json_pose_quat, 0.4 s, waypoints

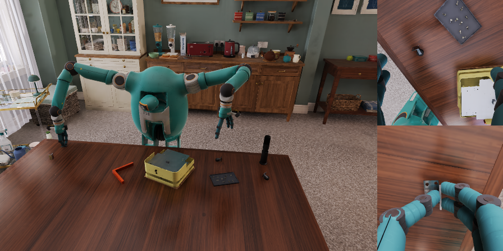R 206 -622 36, 1 1 -100, -97 -23 -1, 0, tips 0 -7 146, 12 8 146, -12 7 147. L 333 441 271, 0 0 -100, 87 -50 0, 126, tips 0 75 145, 12 -74 147, -12 -74 147. Base. Camera 1554 379 922, -88 -10 -46, -11 99 1
{"right": {"position": [0.206, -0.622, 0.036], "rotation": [0.005, -0.784, 0.620, -0.002], "gripper": 0.000, "thumb": [0.000, -0.007, 0.146], "index": [0.012, 0.008, 0.146], "middle": [-0.012, 0.007, 0.147]}, "left": {"position": [0.333, 0.441, 0.271], "rotation": [0.000, 0.865, 0.501, 0.001], "gripper": 0.126, "thumb": [0.000, 0.075, 0.145], "index": [0.012, -0.074, 0.147], "middle": [-0.012, -0.074, 0.147]}, "base": [0.000, 0.000, 0.000]}

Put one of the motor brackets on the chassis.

{"right": {"position": [0.207, -0.615, 0.142], "rotation": [0.005, -0.786, 0.618, -0.001], "thumb": [0.000, 0.002, 0.142], "index": [0.012, 0.000, 0.144], "middle": [-0.012, -0.001, 0.144]}, "left": {"position": [0.332, 0.441, 0.271]}}
